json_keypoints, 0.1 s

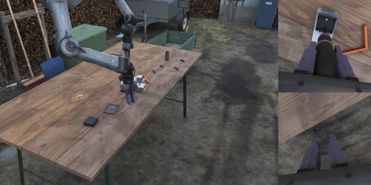R 412 -293 182, 12 -12 -98, 71 70 0, 20. L 361 201 269, 0 0 -100, 17 98 0, 33. Base. Camera 484 -1617 975, -2 88 -48, 100 2 0
{"right": {"points": [397.0, -278.2, 300.2, 397.6, -307.1, 182.0, 426.0, -278.9, 182.0]}, "left": {"points": [361.2, 201.5, 388.8, 365.9, 227.5, 268.8, 356.6, 175.1, 268.9]}, "base": [0.0, 0.0, 0.000]}

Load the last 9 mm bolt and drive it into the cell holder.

{"right": {"points": [397.1, -278.1, 300.2, 397.7, -307.0, 182.1, 426.1, -278.8, 182.1]}, "left": {"points": [361.2, 201.3, 388.8, 363.0, 211.3, 268.8, 359.5, 191.2, 268.8]}, "base": [-0.2, 0.0, 0.000]}
